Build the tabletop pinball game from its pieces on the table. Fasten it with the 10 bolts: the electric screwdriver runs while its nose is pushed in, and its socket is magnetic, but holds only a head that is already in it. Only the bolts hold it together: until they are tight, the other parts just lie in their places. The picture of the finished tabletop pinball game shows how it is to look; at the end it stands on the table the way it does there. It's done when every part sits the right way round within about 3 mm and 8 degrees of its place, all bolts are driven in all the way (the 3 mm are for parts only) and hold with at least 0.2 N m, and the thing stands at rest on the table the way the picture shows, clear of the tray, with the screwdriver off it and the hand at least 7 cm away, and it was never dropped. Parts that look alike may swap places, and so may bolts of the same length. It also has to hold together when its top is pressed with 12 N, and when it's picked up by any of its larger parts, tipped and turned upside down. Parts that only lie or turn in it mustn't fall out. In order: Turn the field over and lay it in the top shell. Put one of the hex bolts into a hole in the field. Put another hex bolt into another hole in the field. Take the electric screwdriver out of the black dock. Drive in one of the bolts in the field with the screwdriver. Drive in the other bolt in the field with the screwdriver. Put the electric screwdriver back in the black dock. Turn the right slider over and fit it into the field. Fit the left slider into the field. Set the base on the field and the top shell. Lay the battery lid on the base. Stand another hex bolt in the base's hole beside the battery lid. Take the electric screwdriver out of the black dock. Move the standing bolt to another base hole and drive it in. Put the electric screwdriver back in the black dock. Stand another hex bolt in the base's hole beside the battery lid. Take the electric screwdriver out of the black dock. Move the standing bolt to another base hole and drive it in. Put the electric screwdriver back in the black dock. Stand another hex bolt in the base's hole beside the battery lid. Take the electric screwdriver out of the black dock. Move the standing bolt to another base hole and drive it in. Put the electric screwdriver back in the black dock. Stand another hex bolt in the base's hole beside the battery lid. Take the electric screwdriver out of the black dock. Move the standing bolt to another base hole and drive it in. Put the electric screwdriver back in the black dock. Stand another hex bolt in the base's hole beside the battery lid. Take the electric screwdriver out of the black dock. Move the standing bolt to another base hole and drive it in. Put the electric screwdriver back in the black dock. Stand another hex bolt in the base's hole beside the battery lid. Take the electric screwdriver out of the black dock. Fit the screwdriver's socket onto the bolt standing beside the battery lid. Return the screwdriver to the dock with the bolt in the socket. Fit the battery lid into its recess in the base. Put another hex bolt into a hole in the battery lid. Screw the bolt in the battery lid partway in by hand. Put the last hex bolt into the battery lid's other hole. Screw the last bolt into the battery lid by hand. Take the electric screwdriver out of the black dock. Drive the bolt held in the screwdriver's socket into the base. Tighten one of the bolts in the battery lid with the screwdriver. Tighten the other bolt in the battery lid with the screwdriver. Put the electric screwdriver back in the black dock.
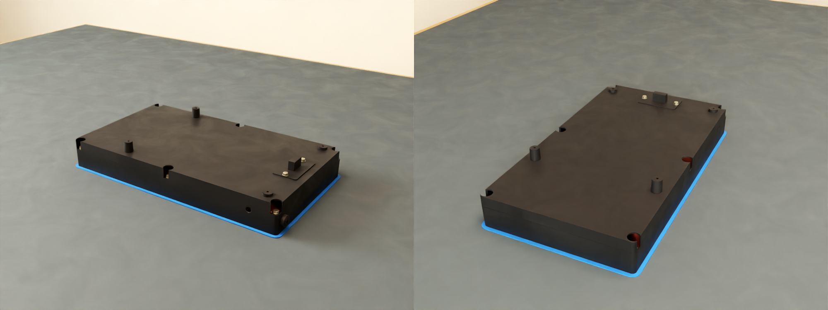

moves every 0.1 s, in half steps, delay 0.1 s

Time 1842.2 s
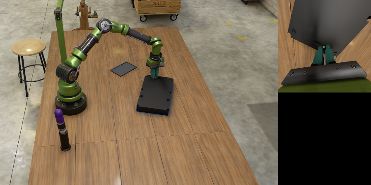C537 R530772649500600500417500444012e458685639

R494500494500412500500
R496500492500404500500
R499500491500400500500
R499500489500400500500
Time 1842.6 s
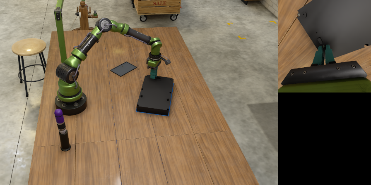C537 R529772648500600500466500406012e458683637

R501500492500402500500
R502500494500410500500
R504498495500422500500
R504498495500440500500
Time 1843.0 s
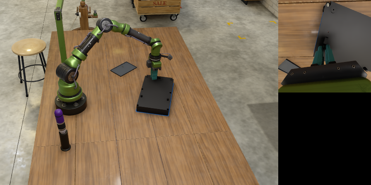C537 R529772646500600500537500407012e460681633

R501498498500458500500
R501500498500478500500
hold
hold
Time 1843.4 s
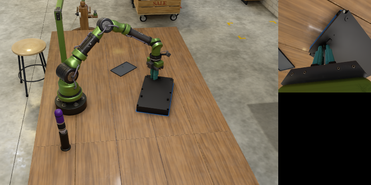C537 R529771645500600500566500425012e461680631

R499500502
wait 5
R500500500500500500488
hold
hold
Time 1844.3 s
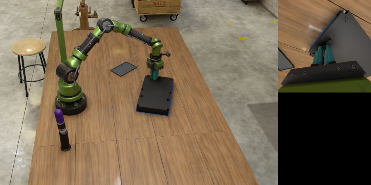C537 R529772645500600500566500425012e461680631

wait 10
R500498500
R500496500
hold
hold
hold
hold
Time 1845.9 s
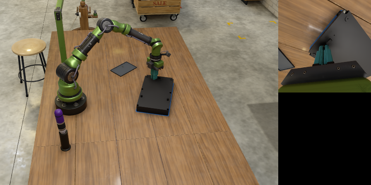C537 R529772646500600500566500425006e461680631

hold
hold
hold
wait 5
R498500499
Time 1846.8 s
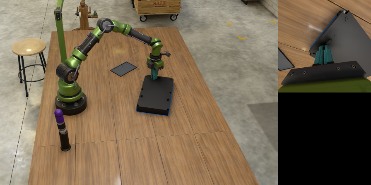C537 R529771646500600500566500425006e461680631

R498500499500500500514
R498500499500500500507
hold
hold
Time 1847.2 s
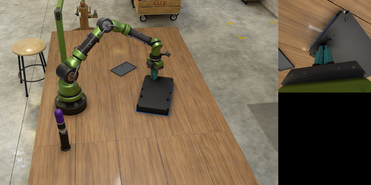C537 R529772646500600500566500425006e461680631

hold
hold
hold
hold
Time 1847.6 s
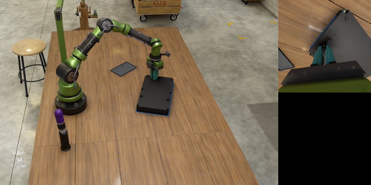C537 R529771645500600500566500425013e460680631

hold
hold
hold
hold
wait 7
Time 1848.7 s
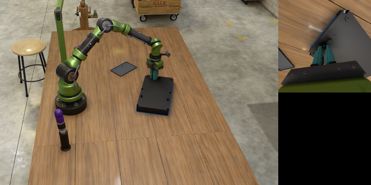C537 R529771645500600500566500425013e461680631

hold
hold
hold
hold
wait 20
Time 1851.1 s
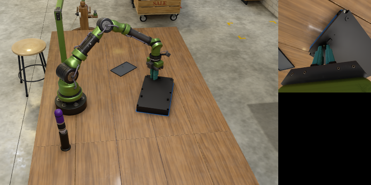C537 R529771645500600500566500425013e461680631

hold
hold
hold
hold
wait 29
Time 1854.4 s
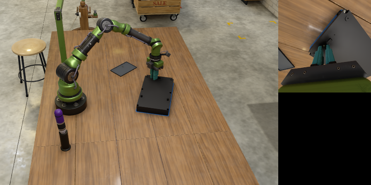C537 R529771645500600500566500425013e461680631

hold
hold
hold
hold
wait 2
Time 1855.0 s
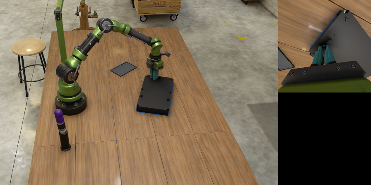C537 R529771645500600500566500425013e461680631

hold
hold
hold
hold
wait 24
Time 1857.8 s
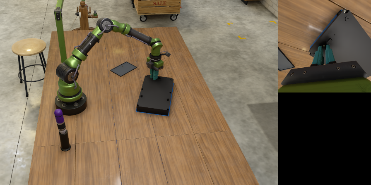C537 R529771645500600500566500425013e461680631

hold
R500498500
R500484500
R495470503500496500503
R477464507504482495500
R455466509509468492500e454446473
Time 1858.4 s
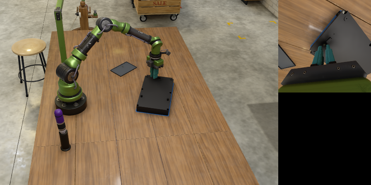C537 R529768646500600500567500425013e459678631

R441472512514456490500
R434478516514448490494
R432484520516446490500
R438490522519444494500
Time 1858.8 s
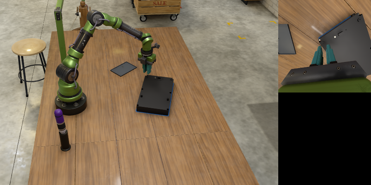C537 R517762648506599510586500450016e448666624

R444494524518444495500
R450496526518446495500
R455498529520444498500
R458498533520444502500
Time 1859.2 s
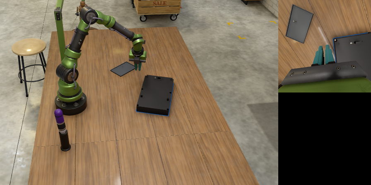C537 R504760653503596526599500489010e443660615

R463496536520444504500
R468496540520444504500
R472498541519444506500
R475500544518446508500
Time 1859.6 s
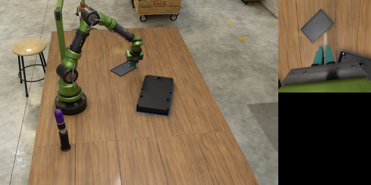C537 R496759661487591538595500532010e446660613

R478504548517446512500
R481510551517446514500
R487518554515446513500
R490522558513448513500
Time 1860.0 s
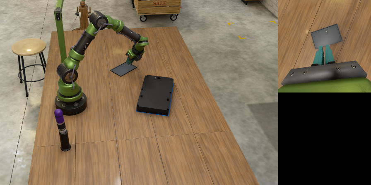C537 R491760672463584540574501568010e457668616

R495526555510452514500
R497532549508460513500
R498538537505472510500
R500540525504482506500
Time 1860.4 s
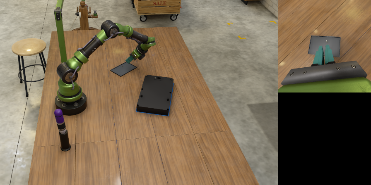C537 R489766683442576528545500590010e469684625

R500534513
R501526503
hold
hold
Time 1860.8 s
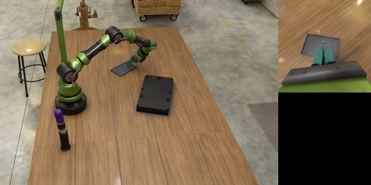C537 R489774687438574525537500593010e473693629

R500500500
hold
hold
hold
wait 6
